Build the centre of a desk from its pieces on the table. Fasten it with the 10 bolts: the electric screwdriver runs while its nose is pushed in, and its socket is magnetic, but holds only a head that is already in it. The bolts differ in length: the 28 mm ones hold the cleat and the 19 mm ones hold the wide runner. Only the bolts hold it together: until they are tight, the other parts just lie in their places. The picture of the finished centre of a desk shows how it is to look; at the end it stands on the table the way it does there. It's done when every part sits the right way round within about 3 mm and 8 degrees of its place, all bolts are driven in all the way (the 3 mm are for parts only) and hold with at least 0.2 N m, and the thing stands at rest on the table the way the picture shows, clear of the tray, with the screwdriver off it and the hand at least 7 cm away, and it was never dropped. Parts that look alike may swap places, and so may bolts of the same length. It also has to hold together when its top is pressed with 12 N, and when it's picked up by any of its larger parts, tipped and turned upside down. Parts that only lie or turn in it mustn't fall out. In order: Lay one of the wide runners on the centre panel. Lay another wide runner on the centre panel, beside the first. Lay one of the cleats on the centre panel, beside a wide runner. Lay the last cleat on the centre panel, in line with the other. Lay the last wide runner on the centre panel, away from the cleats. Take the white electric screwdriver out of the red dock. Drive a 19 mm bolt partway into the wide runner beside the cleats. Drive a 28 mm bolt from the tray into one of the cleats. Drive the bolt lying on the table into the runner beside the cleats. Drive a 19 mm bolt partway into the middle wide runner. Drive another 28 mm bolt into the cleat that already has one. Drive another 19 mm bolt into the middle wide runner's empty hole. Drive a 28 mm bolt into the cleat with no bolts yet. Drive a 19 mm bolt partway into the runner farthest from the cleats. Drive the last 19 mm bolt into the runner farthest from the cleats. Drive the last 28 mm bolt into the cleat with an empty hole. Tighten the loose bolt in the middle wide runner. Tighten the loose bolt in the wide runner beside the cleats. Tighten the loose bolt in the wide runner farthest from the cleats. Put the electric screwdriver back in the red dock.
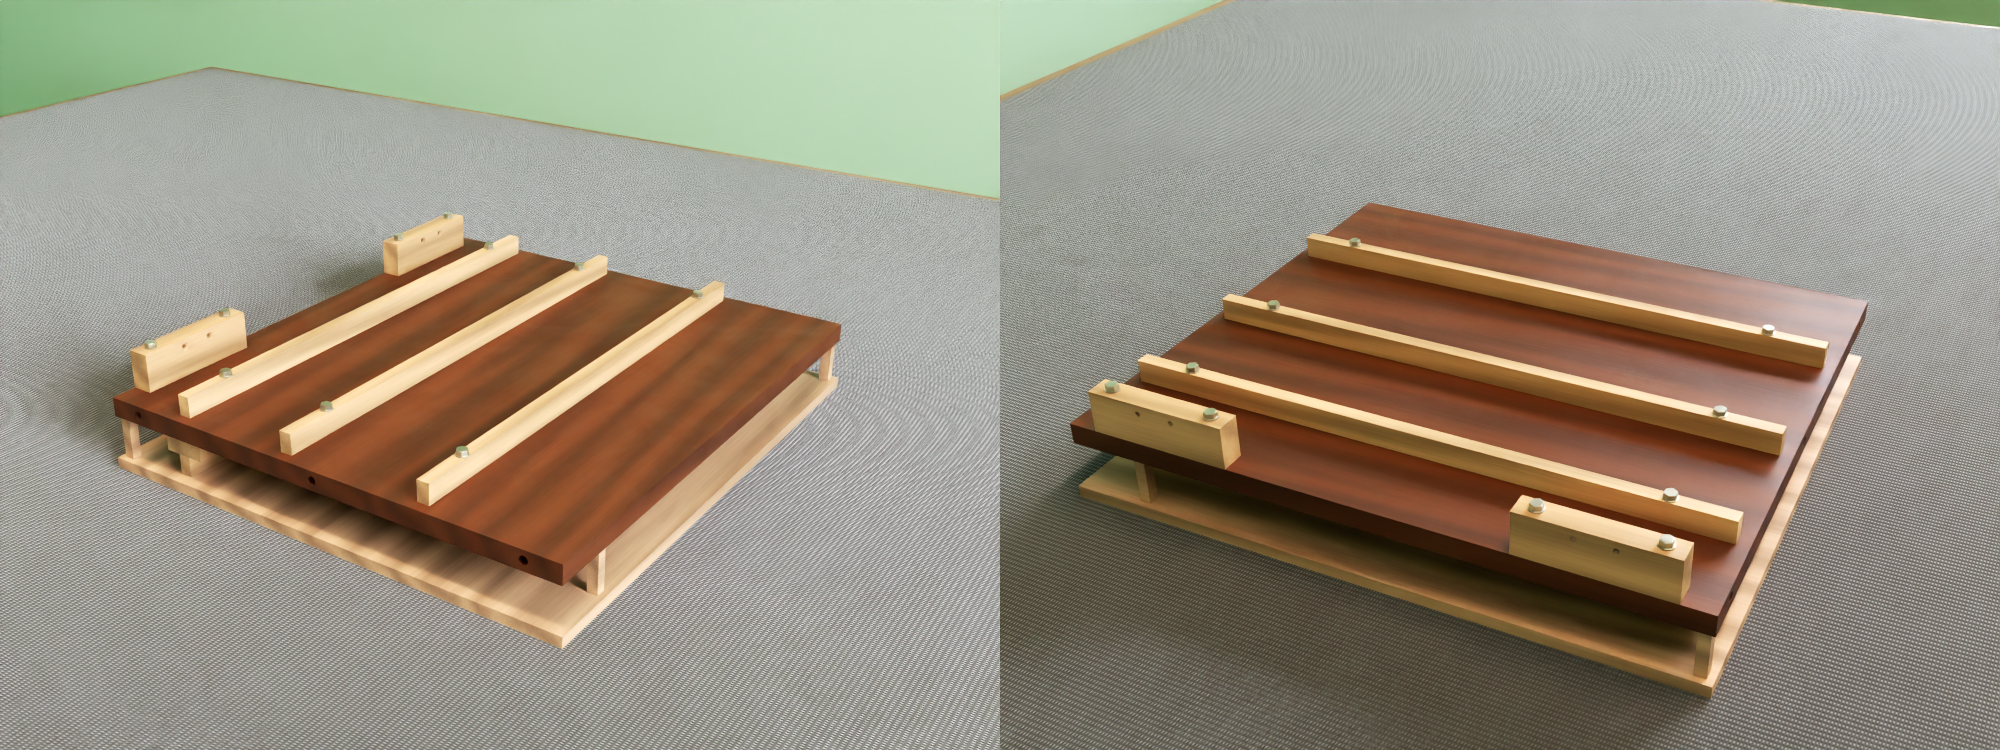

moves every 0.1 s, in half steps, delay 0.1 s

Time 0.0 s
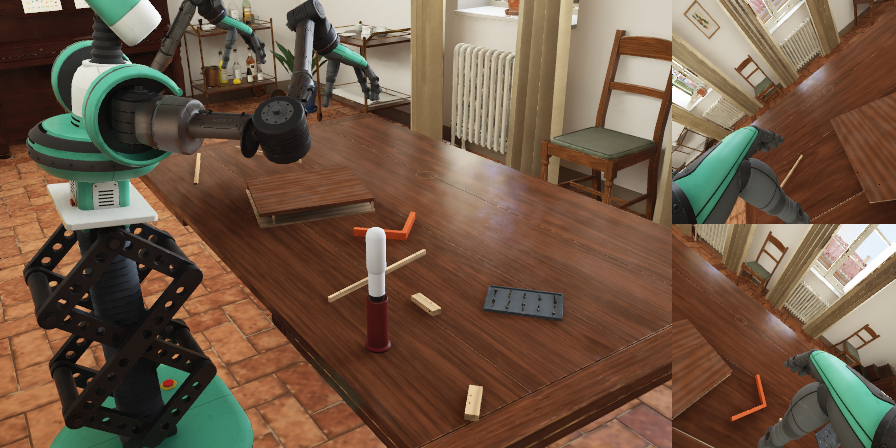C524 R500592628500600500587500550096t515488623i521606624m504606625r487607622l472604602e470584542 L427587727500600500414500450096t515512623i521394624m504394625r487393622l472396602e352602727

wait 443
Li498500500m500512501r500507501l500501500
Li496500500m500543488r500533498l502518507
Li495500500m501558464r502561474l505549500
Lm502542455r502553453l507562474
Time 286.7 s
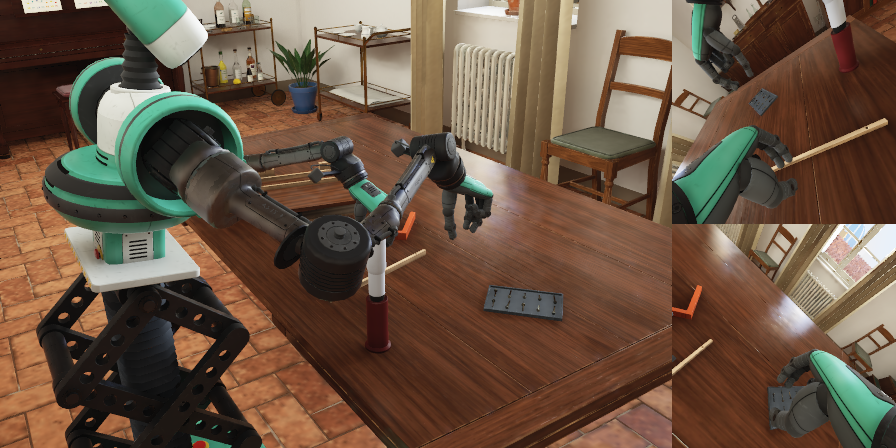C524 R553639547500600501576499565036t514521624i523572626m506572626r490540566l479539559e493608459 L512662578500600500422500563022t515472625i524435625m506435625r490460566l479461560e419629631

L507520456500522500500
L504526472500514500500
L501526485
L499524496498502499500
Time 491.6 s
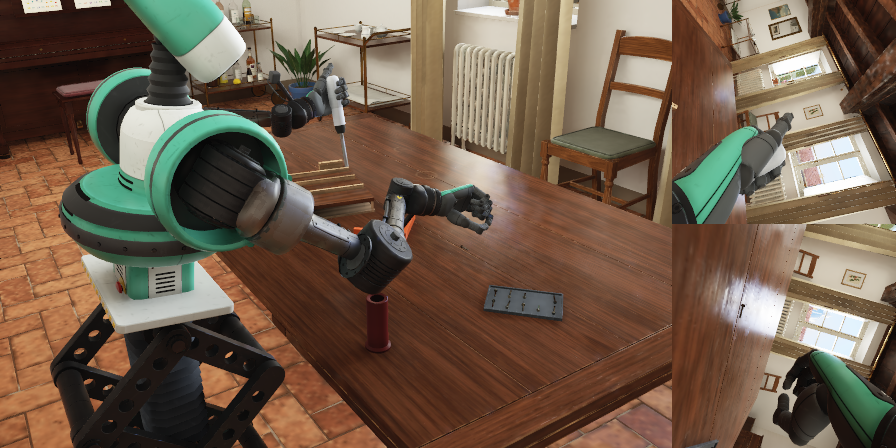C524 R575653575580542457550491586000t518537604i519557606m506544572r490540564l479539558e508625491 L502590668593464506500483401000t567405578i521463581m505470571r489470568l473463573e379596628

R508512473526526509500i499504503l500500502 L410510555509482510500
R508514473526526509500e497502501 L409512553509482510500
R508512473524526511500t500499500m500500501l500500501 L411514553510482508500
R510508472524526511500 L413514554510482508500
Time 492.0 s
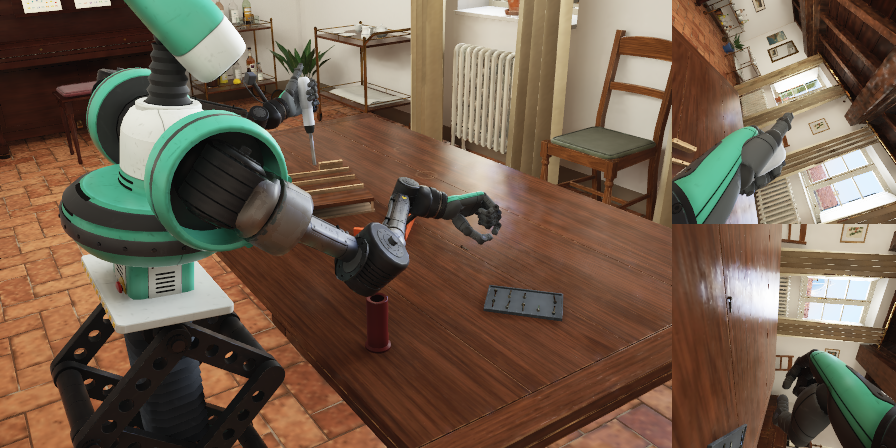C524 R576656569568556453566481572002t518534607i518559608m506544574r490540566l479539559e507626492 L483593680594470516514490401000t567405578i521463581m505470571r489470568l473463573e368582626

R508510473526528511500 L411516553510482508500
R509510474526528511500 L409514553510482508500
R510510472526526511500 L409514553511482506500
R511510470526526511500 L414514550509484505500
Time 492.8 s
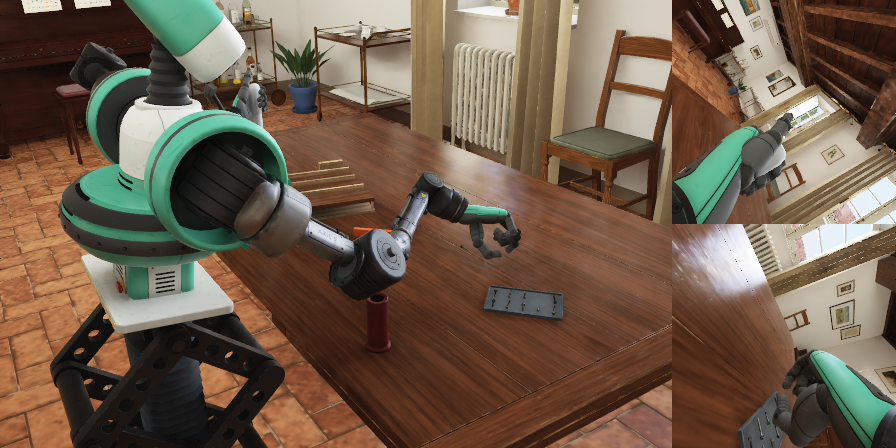C524 R579662558538583458591475532002t518535606i518559608m506543574r490540566l479539560e506628491 L448601701591475533536505407000t567405579i521463581m505470570r489471568l473463572e362568621

R511510470526526511500 L490516505
R511508470524526511500 L500510500499498502500
R511510470524526511500
R509512469526528511500
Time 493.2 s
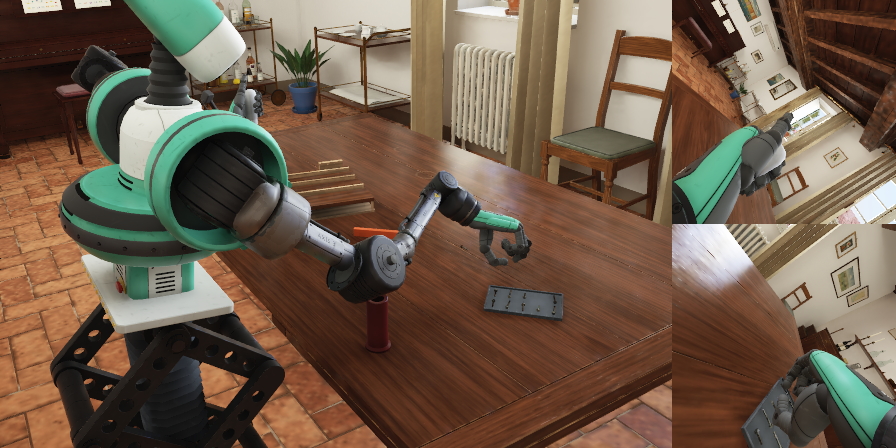C524 R581665552523592469597479510002t518535606i518559608m506543574r490540566l479539560e505629489 L446605702590475535538506407000t567405579i521463581m505470570r489471568l473463572e362570622

R510512467526528511500
R508510467526526509500
R508512467524526509500
R507514469524526511500
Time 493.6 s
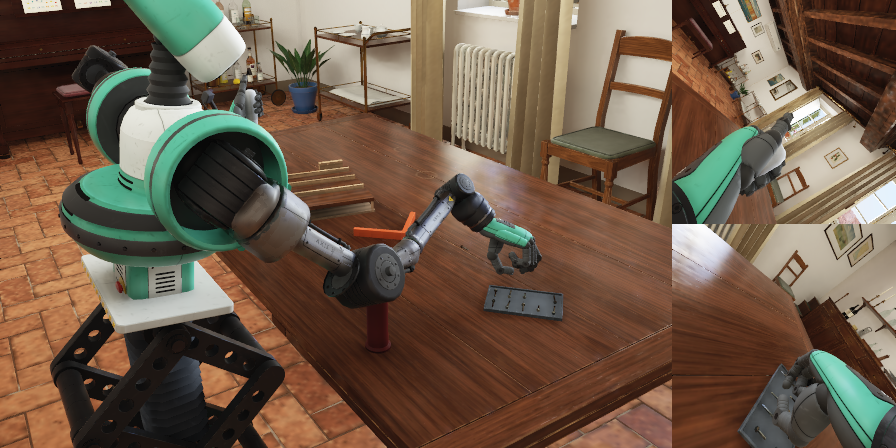C524 R582668546511598484598487487002t518535606i518559608m506543574r490540566l479539560e505631486 L446605702590475535538506408000t567405579i521463581m505470570r489471568l473463572e362570622

R508516473522524510500e504502482
R506520477518518509500
R503522484513512507500e506500483
R501522492508508503500
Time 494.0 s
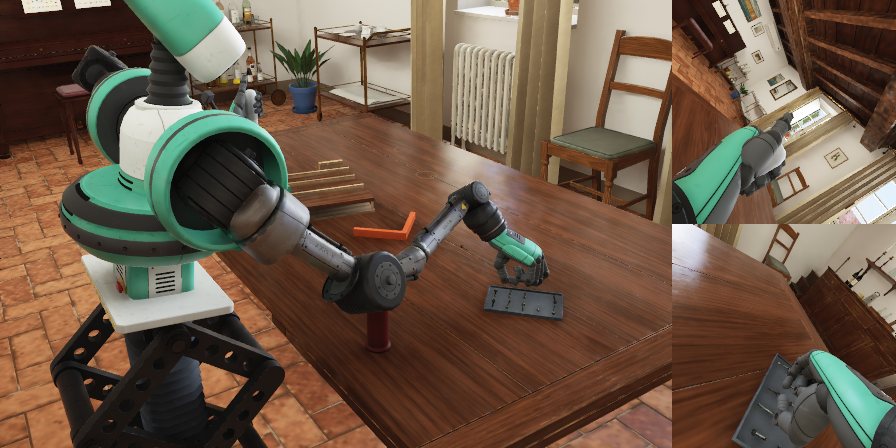C524 R584672541502600497595497470002t518535606i518559608m506543574r490540566l479539560e505632483 L446605702590475535538506408000t567405579i521463581m505470570r489471568l473463572e362570622

R501518496
R498514499
hold
R500500500
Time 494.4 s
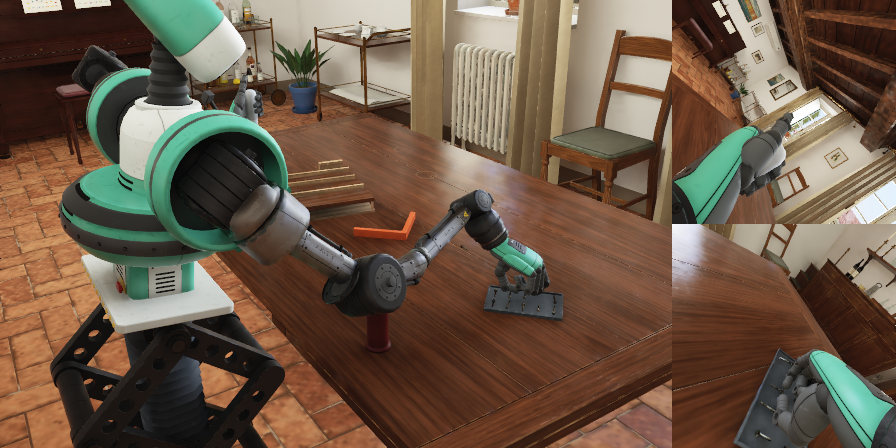C524 R584675541502600499595498468002t518535606i518559608m506543574r490540566l479539560e505633482 L446605702590475535538506408000t567405579i521463581m505470570r489471568l473463572e362570622

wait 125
R500500500
R504502501
R505504504
R505506504
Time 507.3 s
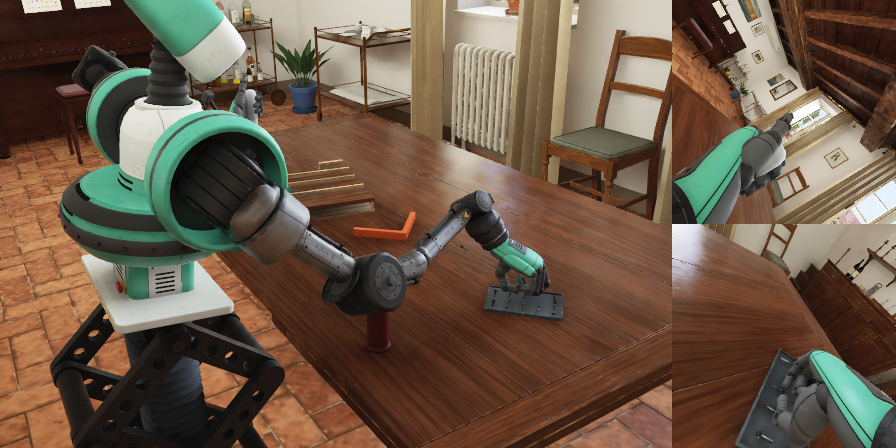C524 R584676541502600499595498468002t518535606i518559608m506543574r490540566l479539560e505632482 L446605702590475535538506408000t567405579i521463581m505470570r489471568l473463572e362570622

R506506502
R504508499
R501510496
R501508496
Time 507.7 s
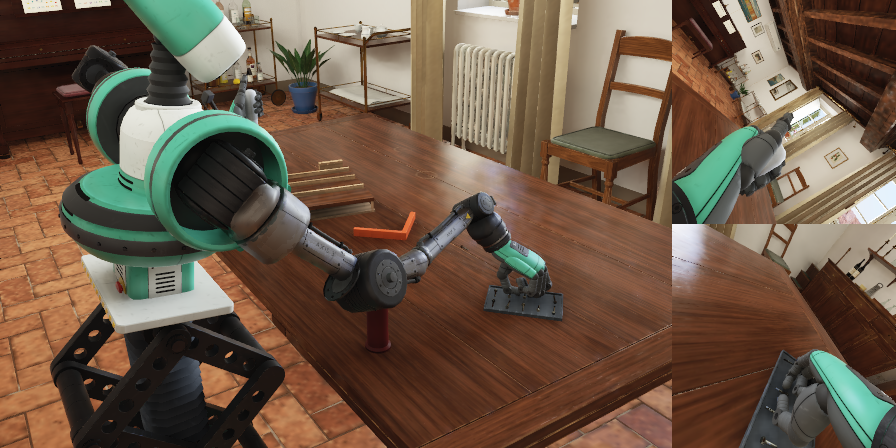C524 R585677542502600499595498468002t518535606i518559608m506543574r490540566l479539560e505632484 L446605702590475535538506408000t567405579i521463581m505470570r489471568l473463572e362570622

R501506498
hold
R500500500t500499501
hold
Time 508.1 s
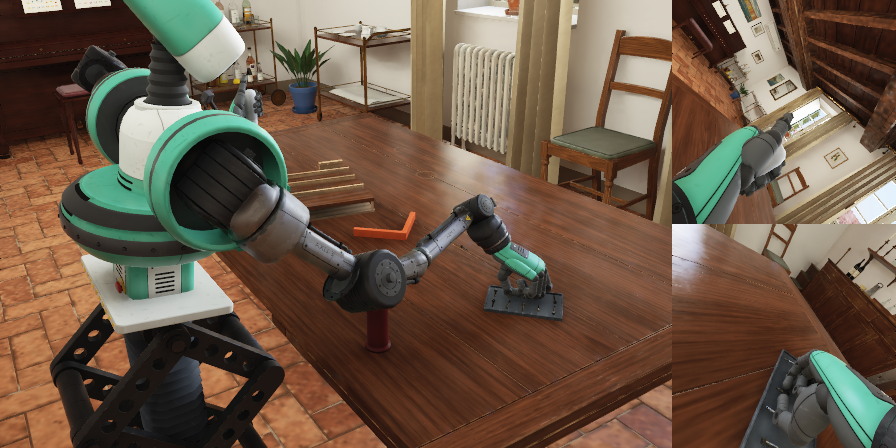C524 R585678541502600500595498468001t518535606i518559608m506543574r490540566l479539560e505632484 L446605702590475535538506408000t567405579i521463581m505470570r489471568l473463572e362570622

hold
R499500497
hold
Ri500501500
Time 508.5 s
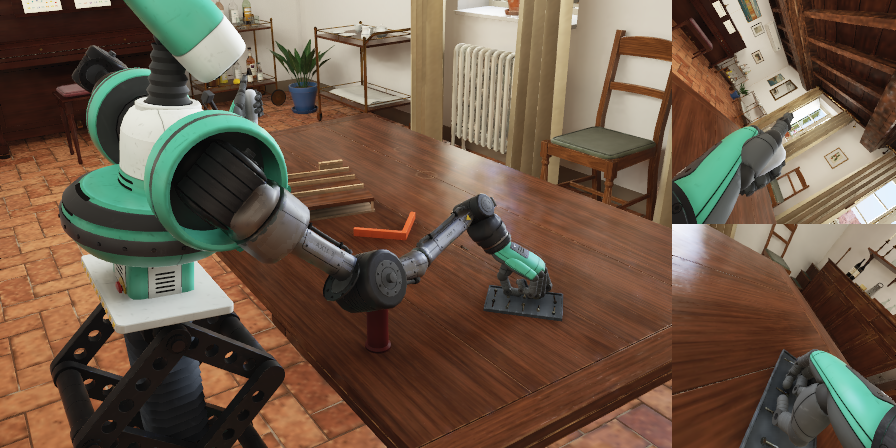C524 R585678541502600500595498468002t518534607i518559608m506543574r490540566l479539560e505632484 L446605702590475535538506408000t567405579i521463581m505470570r489471568l473463572e362570622

Rt499500500
hold
hold
hold
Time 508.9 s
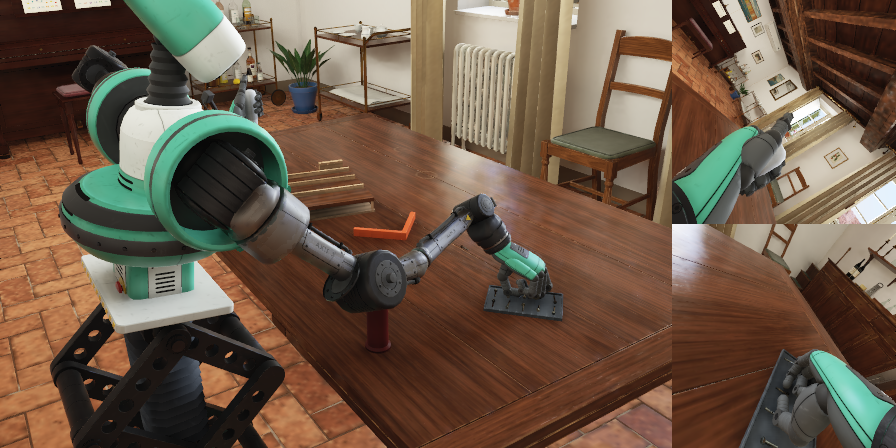C524 R585678541502600499595498468002t517535606i518560608m506543574r490540566l479539560e505632483 L446605702590475535538506408000t567405579i521463581m505470570r489471568l473463572e362570622

Ri500499500
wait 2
Rt501499500
R500502500
R500504500
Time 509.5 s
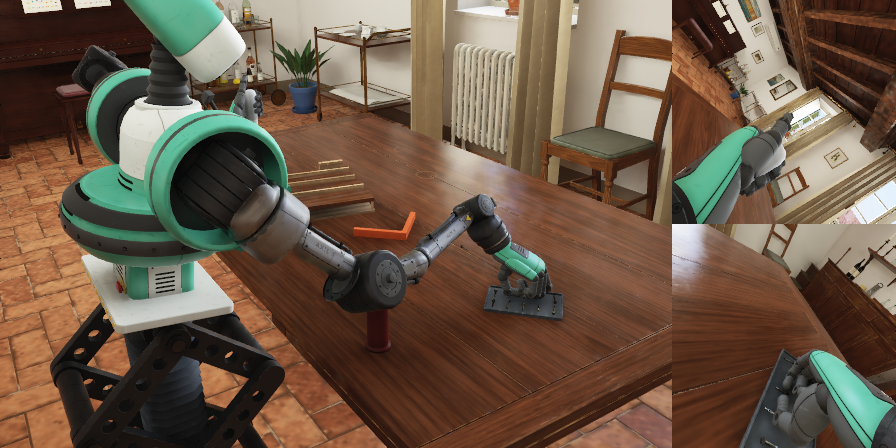C524 R585678541502600499595498468002t517534606i518559608m506543574r490540566l479539560e505632483 L446605702590475535538506408000t567405579i521463581m505470570r489471568l473463572e362570622

Ri500501500
R498506499t500502500i500499500
Rt501505498i501495498m500500499r500500499l500500499
Rt501511495i502490495m500500497r500500497l500500497
